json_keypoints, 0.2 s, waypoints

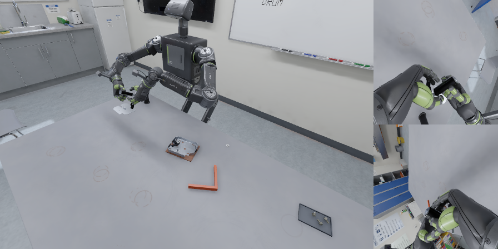R 521 -9 234, 4 97 24, 48 19 -86, 15, tips 14 29 124, 24 59 126, 6 60 125, -10 43 56, -22 42 51. L 490 14 225, 5 -94 -34, -52 -31 79, 36, tips 15 -21 125, 23 -72 126, 6 -72 125, -10 -40 66, -21 -39 59. Base. Camera 945 834 714, -59 -50 -63, -66 75 2
{"right": {"points": [516.5, -125.3, 204.5, 513.1, -12.4, 248.5, 529.7, -5.6, 218.7], "thumb": [14.4, 29.5, 123.7], "index": [24.1, 59.1, 126.0], "middle": [5.8, 59.6, 124.9], "ring": [-10.4, 43.2, 55.7], "little": [-21.6, 41.6, 51.1]}, "left": {"points": [484.6, 127.2, 265.9, 475.5, 5.7, 247.2, 504.5, 23.2, 202.8], "thumb": [15.0, -21.4, 124.5], "index": [23.2, -72.1, 125.8], "middle": [5.9, -72.4, 125.3], "ring": [-9.9, -40.1, 66.0], "little": [-21.0, -39.4, 59.2]}, "base": [0.0, 0.0, 0.000]}

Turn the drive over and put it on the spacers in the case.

{"right": {"points": [517.4, -124.6, 203.6, 516.9, -10.5, 241.9, 526.6, -6.4, 224.5], "thumb": [18.7, 51.3, 115.8], "index": [22.4, 48.7, 122.5], "middle": [5.5, 46.4, 118.1], "ring": [-10.6, 43.6, 55.4], "little": [-21.2, 41.5, 51.1]}, "left": {"points": [487.4, 120.0, 261.7, 476.9, -1.4, 243.4, 505.7, 15.9, 198.4], "thumb": [14.7, -21.4, 124.1], "index": [23.2, -72.3, 125.8], "middle": [5.9, -72.6, 125.4], "ring": [-9.9, -40.2, 65.8], "little": [-20.9, -39.5, 59.3]}, "base": [0.0, -0.6, 0.000]}
